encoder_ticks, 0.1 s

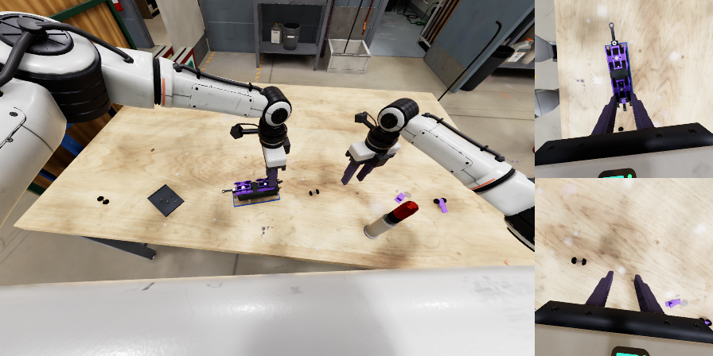R joints 46 48 -50 93 63 -95 -159, 473 -311 69, 0 0 -100, 22 -98 0, 49. L joints 98 1 -118 77 105 -65 -11, 465 -26 104, 0 0 -100, 99 14 0, 32. Torso joints 387. Base. Head -2 56. Camera 141 -3 584, 56 -2 -83, -4 -100 0
2571,2598,1478,3112,2761,964,240,49,3159,2055,706,2923,3245,1307,1921,32,387,0,0,2048,2024,2686

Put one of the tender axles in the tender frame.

2571,2598,1478,3111,2761,964,240,49,3151,2058,702,2926,3237,1314,1924,30,387,0,0,2048,2024,2686
